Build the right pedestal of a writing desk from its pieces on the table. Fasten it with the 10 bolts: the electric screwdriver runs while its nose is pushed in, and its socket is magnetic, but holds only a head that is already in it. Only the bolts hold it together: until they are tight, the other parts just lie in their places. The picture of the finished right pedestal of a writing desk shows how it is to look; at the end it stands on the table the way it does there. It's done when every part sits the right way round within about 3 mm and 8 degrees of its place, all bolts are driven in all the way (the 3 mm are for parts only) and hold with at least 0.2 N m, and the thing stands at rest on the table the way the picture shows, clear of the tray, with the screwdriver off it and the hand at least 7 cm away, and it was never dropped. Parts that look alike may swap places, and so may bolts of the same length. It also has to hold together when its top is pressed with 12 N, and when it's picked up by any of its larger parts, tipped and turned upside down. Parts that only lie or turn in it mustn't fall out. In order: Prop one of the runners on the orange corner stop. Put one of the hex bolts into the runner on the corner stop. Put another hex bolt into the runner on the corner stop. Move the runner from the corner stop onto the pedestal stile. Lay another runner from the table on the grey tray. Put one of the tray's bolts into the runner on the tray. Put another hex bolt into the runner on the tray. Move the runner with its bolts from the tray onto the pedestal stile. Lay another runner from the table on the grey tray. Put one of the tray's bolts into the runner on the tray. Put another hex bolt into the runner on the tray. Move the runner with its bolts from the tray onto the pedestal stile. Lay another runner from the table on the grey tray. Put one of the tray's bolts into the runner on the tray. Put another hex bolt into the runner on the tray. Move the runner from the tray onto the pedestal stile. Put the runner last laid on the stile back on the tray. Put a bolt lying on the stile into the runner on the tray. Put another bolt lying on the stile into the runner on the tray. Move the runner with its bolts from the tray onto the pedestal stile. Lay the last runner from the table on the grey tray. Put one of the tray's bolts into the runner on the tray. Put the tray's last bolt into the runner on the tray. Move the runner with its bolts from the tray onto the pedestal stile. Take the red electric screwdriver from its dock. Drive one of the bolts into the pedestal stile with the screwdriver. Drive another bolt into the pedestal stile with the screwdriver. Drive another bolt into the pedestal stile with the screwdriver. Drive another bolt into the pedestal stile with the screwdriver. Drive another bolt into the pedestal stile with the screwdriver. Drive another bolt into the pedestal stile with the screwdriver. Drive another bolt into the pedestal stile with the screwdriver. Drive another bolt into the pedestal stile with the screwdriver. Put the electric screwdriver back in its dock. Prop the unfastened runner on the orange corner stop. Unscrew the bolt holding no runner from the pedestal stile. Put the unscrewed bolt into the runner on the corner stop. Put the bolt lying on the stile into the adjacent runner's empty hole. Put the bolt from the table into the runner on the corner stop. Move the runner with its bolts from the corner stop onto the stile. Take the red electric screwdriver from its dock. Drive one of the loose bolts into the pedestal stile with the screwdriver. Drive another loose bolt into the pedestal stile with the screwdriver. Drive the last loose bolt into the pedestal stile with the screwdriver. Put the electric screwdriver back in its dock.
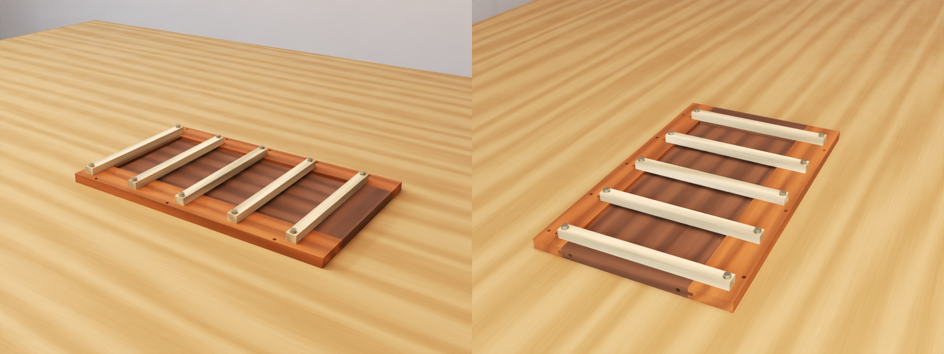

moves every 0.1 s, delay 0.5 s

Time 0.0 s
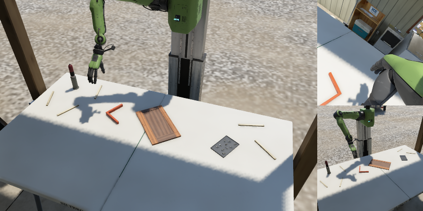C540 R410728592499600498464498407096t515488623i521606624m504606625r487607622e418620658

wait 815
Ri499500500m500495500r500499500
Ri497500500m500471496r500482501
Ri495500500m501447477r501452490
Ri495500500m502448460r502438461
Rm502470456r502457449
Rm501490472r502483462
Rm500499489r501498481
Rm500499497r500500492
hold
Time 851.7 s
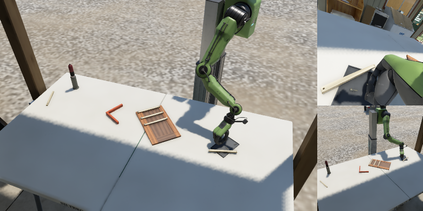C540 R591791509502598482411494455000t518538606i519551608m507543569r490541561e569710579

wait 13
Rt501502499
hold
hold
hold
hold
hold
hold
hold
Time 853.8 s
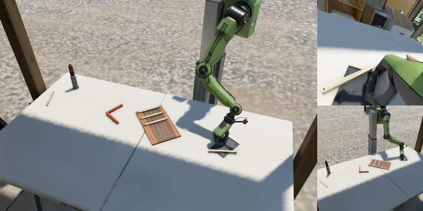C540 R591791509502598482411494455000t518538606i519551608m507543569r490541561e569710579

hold
hold
hold
hold
hold
hold
hold
hold
hold
hold
hold
hold
hold
hold
hold
hold
Rt500502499
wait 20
R501494500500499501500
R501486500500497503500
R503483499501494505500i500499499
R506485497504490506500
R508488495506487507500
R510491494507486507500
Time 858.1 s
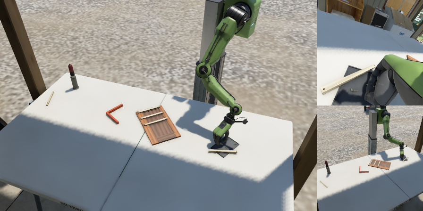C540 R591791509502598482411494455000t518538606i519551608m507543569r490541561e569710579

R511493494508486507500
R512494493508485507500
R512496493509485507500
R512497493509485507500
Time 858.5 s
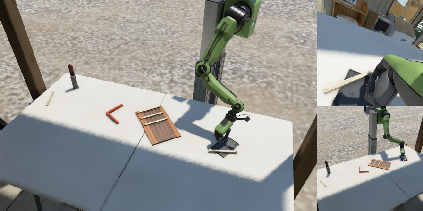C540 R592784508497599486417489445000t518539606i519551608m507543569r490541561e567708577

R512498494508485506500
R512498493508485506500
R512499492508485506500
R513499492508485506500
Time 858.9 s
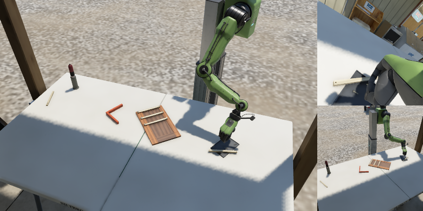C540 R597781505488599496433489427000t518539606i519552608m507543569r490541561e571709575

R513499492508485506500
R512500492508485506500
R512500493508484506500
R513499493507484505500
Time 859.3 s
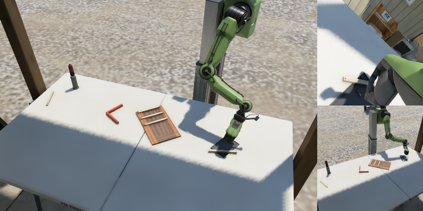C540 R602780502478597505452494412000t518539606i519552608m507543569r490541561e576710573

R513499493507484505500
R513499492507484505500
R512500493506485505500
R511500494505485505500
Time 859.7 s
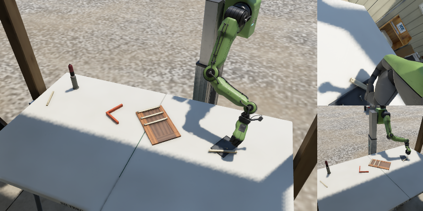C540 R606780499468594510471500404000t518539606i519552608m507543569r490541561e580711571

R508499495504488504500
R506499496503492503500
R504500498502495501500
hold
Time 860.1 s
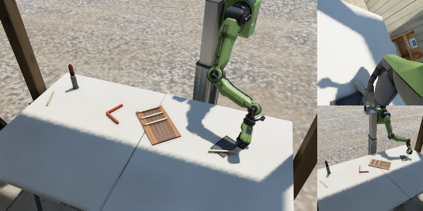C540 R612780496456589511497511401000t518539606i519552608m507543569r490541561e587712568

R500500500
R500499500500500500500
hold
hold
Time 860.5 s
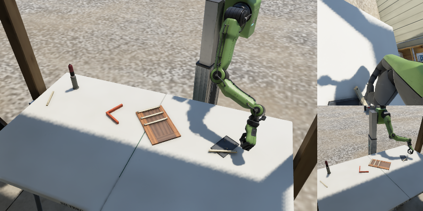C540 R615780493450586509512517402000t518539606i519552608m507543569r490541561e590713567

R500500500
B500500499
R499500500 B500500497
R498500500500501500500 B500500496
R497500501 B501500495
R497500501 B501500494
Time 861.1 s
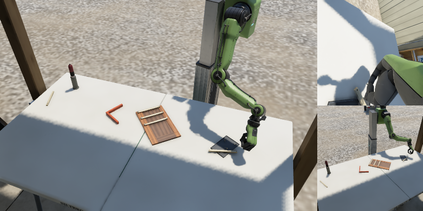C540 R616780493450586508513517402000t518539606i519552608m507543569r490541561e590713567

R497500500 B501500493
R498500500500500500500 B501500493
R498500500500501500500 B501500492
R498500500 B501500491
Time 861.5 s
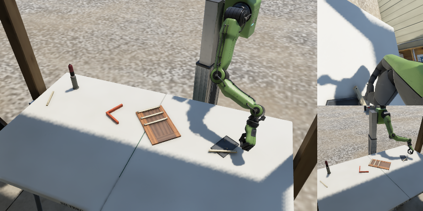C540 R613780493450586509511517402000t518539606i519552608m507543569r490541561e589712568

R497500500 B501500489
R497500501 B501500488
R498500501500500500500 B501500488
R498500500 B501500487
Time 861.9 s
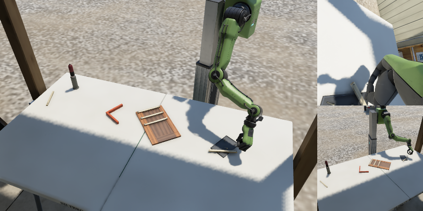C540 R610780493450586510509517402000t518539606i519552608m507543569r490541561e587712568

R498500500500501500500 B502500486
R498500501 B502500485
R498500500 B502500484
R498500500 B502500483
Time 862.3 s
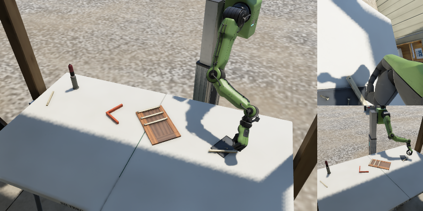C540 R603780494450586512505517402000t518539606i519552608m507543569r490541561e584712569

R498500501500500500500 B502500483
B502500482
R499499500500501500500 B502500481
R498500500 B502500481
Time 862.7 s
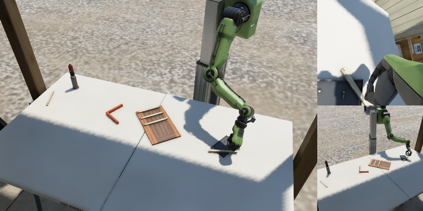C540 R595780495450586515499516401000t518539606i519552608m507543569r490541561e580712571

B502500480
R499500501 B502500479
R498500501 B502500479
R498500501500500500500 B503500478
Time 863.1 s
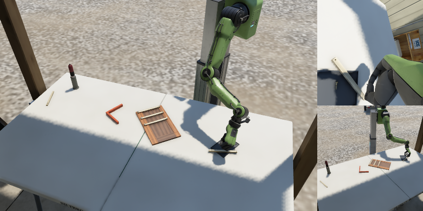C540 R586780496451585518493516402000t518539606i519552608m507543569r490541561e575712573

B503500478
R499500501 B502500477
R499500501500501500500 B502500477
R498499501 B503500476
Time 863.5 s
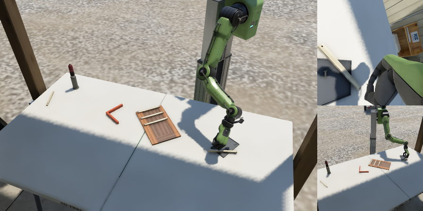C540 R576780498452585521487516402000t518539606i519552608m507543569r490541561e570712575

B503500476
R500500500 B503500476
B503500476
R499500501 B503500475
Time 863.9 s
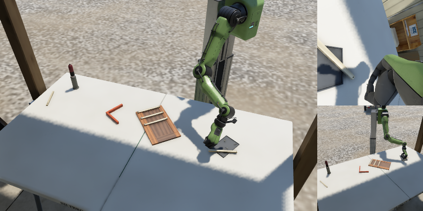C540 R566781501453585524480516403000t518539606i519552608m507543569r490541561e566712578

B502500475
B502500475
R500500500500500500500 B503500475
R500500500 B503500475
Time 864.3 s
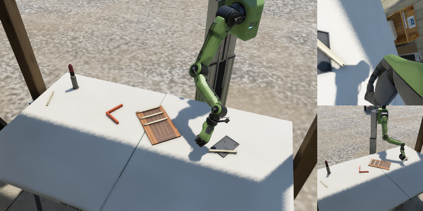C540 R554780505456585528472516405000t518539606i519552608m507543569r490541561e560712582

R500500500 B503500475
B503500475
B503500475
B503500475
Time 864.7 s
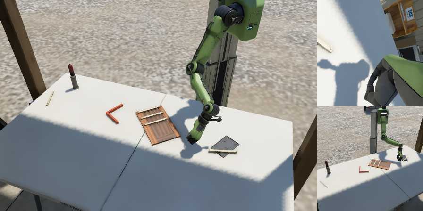C540 R543780510458585531465516408000t518539606i519552608m507543569r490541561e555712586

B503500475
B502500476
R501499500 B502500476
R501499500 B503500476
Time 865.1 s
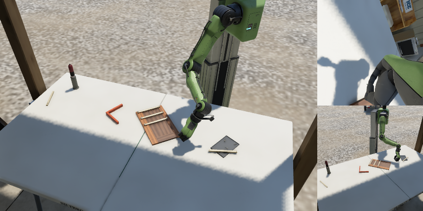C540 R533781516460585534458516411000t518539606i519552608m507543569r490541561e551712591

B503500476
R501500499 B503500477
R501500499 B503500477
B502500478
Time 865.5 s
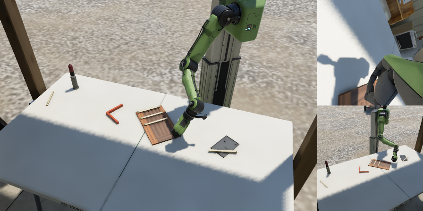C540 R523780522463585537451516414000t518539606i519552608m507543569r490541561e547712596

R501500499500499500500t499502498 B502500479
B502500479
R501499499 B502500479
Rt500502499 B502500480
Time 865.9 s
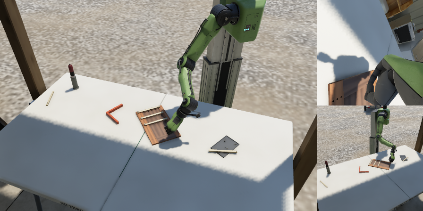C540 R515780528466585539445516418000t518539606i519552608m507543569r490541561e544712600

R502500499 B503500481
R502500499 B503500482
R501500499500500500500 B502500482
R501499499 B501500483
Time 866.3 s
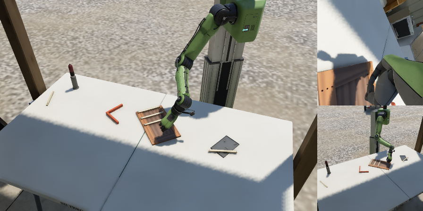C540 R508780535468585541441516421000t517539605i519552608m507543569r490541561e541712605

R501499499 B502500483
R501499499500499500500 B502500484
R502500498t501502499 B502500485
R502500498 B501500487
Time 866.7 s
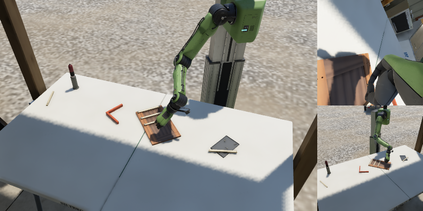C540 R502780540471585543436516425000t517539605i519552608m507543569r490541561e539712608

R502499498 B501500488
R502499498500500500500 B501500488
B502500489
R501500498500499500500 B502500490
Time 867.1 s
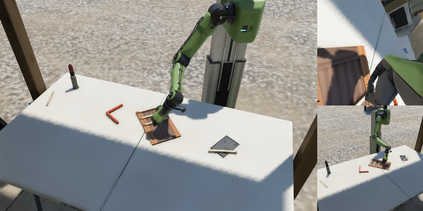C540 R498780545473585544433516427000t517539605i519552608m507543569r490541561e537712612

R501500498 B501500491
R501500498 B500500492
R501499499 B501500493
R502499499500499500500 B501500494
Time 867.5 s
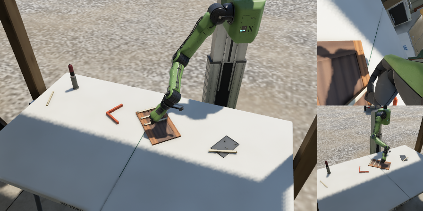C540 R495780549475586545431517430000t518539606i519552608m507543569r490541561e536712614

R502500498 B501500495
R502500498 B500500496
R501499498 B500500497
R501499498500500500500 B500500498
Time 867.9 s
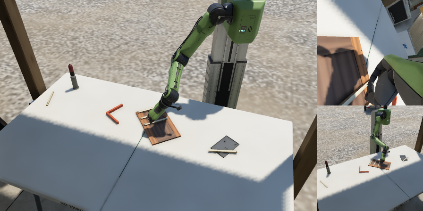C540 R493780551476586545430517431000t518539606i519552608m507543569r490541561e536712615

R502500498
R502500498500499500500
R502500498
hold
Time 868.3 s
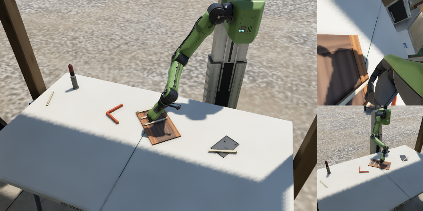C540 R492780552476586545430517431000t518539606i519552608m507543569r490541561e536712616

hold
R500500500500500500500
hold
hold
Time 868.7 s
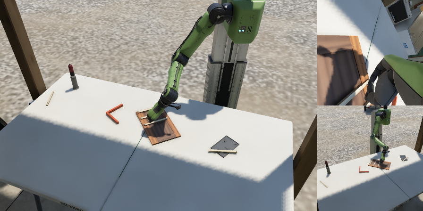C540 R492780551476586545430517430000t518539606i519552608m507543569r490541561e536712616

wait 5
R504500497501497500500
R508500494501494499500
R513500491502490499500
R517500488502487498500
R520500486502485498500
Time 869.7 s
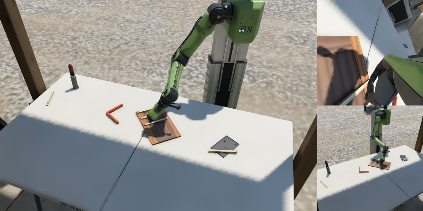C540 R493780551476586545431517430000t518539606i519552608m507543569r490541561e536713616

R522499484502483499500
R523500484502482499500
R523500484502483499500
R524501484501483499500
